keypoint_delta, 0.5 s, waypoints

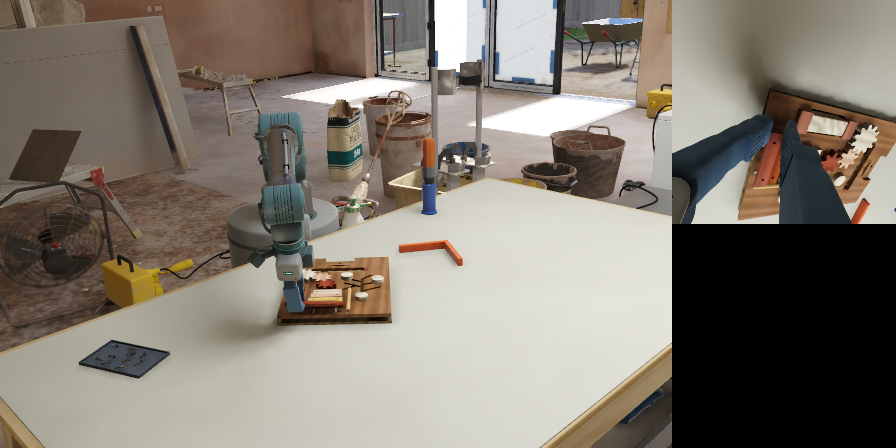R -116 664 1393, 2 96 29, 5 -29 96, 16. Base. Camera 713, -2 34 94, 100 5 0

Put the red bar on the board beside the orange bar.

R499514501500505487500497514 B500500500
